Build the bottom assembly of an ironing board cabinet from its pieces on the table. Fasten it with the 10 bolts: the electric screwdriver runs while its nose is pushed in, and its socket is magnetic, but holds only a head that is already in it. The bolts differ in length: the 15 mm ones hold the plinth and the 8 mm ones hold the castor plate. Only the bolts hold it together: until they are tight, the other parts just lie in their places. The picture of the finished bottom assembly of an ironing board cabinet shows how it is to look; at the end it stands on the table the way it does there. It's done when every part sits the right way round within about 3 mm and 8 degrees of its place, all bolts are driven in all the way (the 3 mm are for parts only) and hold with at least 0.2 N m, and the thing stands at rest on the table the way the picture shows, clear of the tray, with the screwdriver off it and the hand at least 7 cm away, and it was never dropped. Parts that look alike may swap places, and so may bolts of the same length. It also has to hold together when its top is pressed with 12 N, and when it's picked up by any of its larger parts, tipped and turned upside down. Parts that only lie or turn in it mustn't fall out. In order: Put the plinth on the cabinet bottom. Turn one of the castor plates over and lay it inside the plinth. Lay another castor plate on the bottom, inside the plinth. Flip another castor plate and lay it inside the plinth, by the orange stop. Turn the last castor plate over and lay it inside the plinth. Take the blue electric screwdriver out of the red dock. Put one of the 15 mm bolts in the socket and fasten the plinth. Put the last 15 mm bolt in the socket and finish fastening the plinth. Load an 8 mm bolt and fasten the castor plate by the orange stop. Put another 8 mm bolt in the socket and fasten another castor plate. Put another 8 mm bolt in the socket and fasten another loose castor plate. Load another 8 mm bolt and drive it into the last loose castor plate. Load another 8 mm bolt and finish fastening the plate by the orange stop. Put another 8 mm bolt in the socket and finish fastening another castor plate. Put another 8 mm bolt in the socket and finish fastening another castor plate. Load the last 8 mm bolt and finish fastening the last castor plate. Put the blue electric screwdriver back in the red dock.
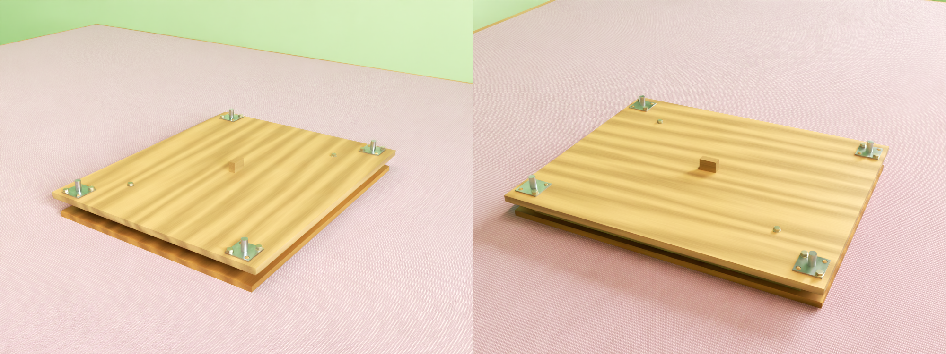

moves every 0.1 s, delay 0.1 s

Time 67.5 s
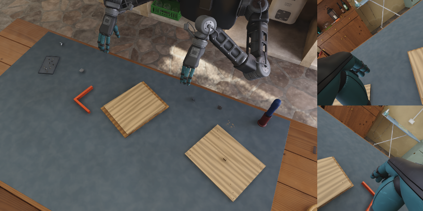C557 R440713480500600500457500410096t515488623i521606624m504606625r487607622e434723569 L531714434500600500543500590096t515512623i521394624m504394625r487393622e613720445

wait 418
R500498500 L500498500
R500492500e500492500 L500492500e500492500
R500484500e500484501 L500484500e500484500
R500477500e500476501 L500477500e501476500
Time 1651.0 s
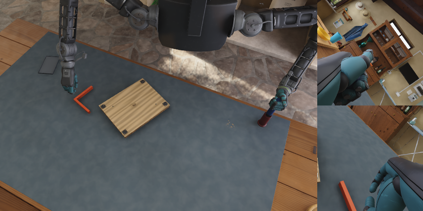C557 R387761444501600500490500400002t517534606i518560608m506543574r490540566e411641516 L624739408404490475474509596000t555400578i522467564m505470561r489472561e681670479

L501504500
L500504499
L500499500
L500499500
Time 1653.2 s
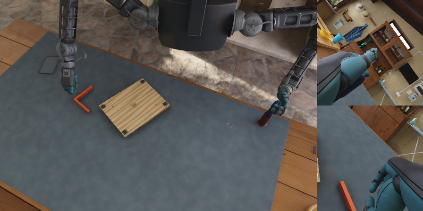C557 R387762444501600500490500400002t517534606i518560608m506543574r490540566e411641516 L628741412404490475474509596000t564404580i523420605m505416611r487421606e681670479

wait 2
L503499495
L507498489
L510498485
L511499483
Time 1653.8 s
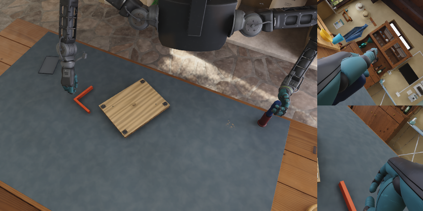C557 R387761444501600500490500400002t517534606i518560608m506543574r490540566e411641516 L629740410404490475474510596000t564404580i523420605m505416611r487421606e681670479

L514499481
L518498480
L528494485
L537492491500500500500
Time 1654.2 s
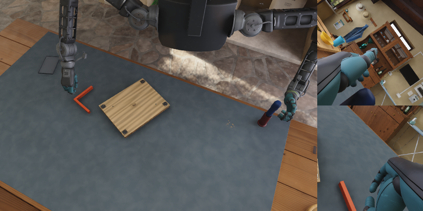C557 R387761444501600500490500400002t517534606i518560608m506543574r490540566e411641516 L635740402404490476475509596000t564404580i523420605m505416611r487421606e681672478

L541491496
L538491498
L528493499
L518496500
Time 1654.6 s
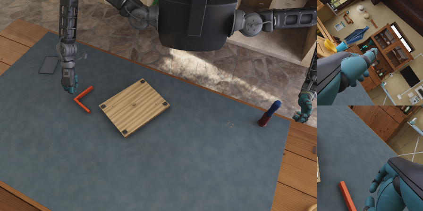C557 R387762444501600500490500400002t517534606i518560608m506543574r490540566e411641516 L650736399403490476475510596000t564404580i523420605m505416611r487421606e681670478

L508498500
L503499500
hold
hold
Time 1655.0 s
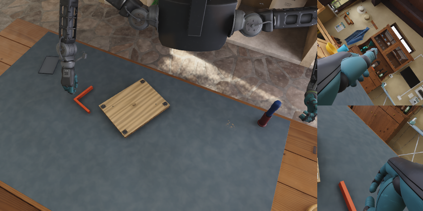C557 R387761444501600500490500400002t517534606i518560608m506543574r490540566e411641516 L655735399404490476475509596000t564404580i523420605m505416611r487421606e681670478

hold
hold
hold
hold
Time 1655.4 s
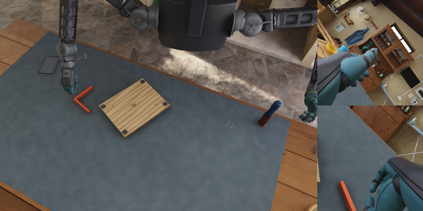C557 R387761444501600500490500400002t517534606i518560608m506543574r490540566e411641516 L655735399404490475475509596000t564404580i523420605m505416611r487421606e681670478

hold
hold
hold
hold
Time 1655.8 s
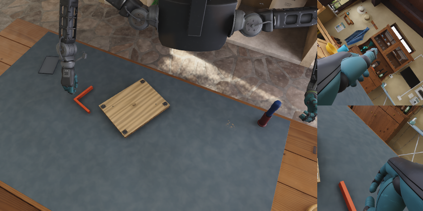C557 R387761444501600500490500400002t517534606i518560608m506543574r490540566e411641516 L655735399404490475475509596000t564404580i523420605m505416611r487421606e681670478

done
